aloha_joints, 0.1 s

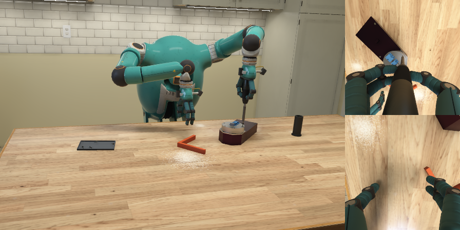R joints 94 43 -56 103 79 -101 69, 481 -65 80, 0 0 -100, 99 12 0, 100, tips 0 -59 146, 12 58 147, -12 58 146. L joints 136 46 -111 58 -55 83 32, 637 156 204, -2 0 -100, 100 -1 -2, 19, tips 0 20 129, 12 -17 130, -12 -15 130. Torso joints 391. Base. Camera 1915 -524 527, -92 26 -28, 26 97 4
[2.371, 0.798, -1.945, 1.011, -0.958, 1.455, 0.554, 0.15, 0.000, 0.020, 0.129, 0.012, -0.017, 0.130, -0.012, -0.015, 0.130, 1.632, 0.758, -0.986, 1.795, 1.382, -1.771, 1.207, 0.79, 0.000, -0.059, 0.146, 0.012, 0.058, 0.147, -0.012, 0.058, 0.146, 0.391, 0.000, 0.000, 0.000]

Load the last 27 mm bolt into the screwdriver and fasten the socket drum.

[2.371, 0.802, -1.945, 1.021, -0.959, 1.449, 0.559, 0.03, 0.000, 0.007, 0.121, 0.012, -0.003, 0.123, -0.012, -0.006, 0.125, 1.632, 0.758, -0.986, 1.796, 1.382, -1.771, 1.207, 0.79, 0.000, -0.060, 0.145, 0.012, 0.058, 0.146, -0.012, 0.057, 0.146, 0.391, 0.000, 0.000, 0.000]
